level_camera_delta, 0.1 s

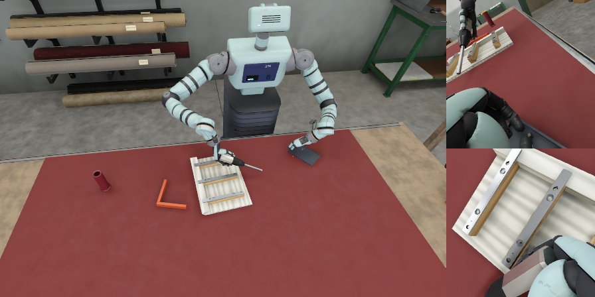R 51 878 706, 91 38 -15, -41 87 -28, 25, tips 6 21 104, 19 59 105, 3 59 104. L 391 974 868, -11 96 25, 92 0 39, 2, tips 15 -28 91, 15 -50 92, 5 -37 62. Base. Camera 981, 1 75 66, 100 -1 0

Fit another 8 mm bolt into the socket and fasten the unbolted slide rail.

R500499500500500500485t506520494i498482494m500494498 L500507499500500500499t500500500i500500500m500500500 B500500500
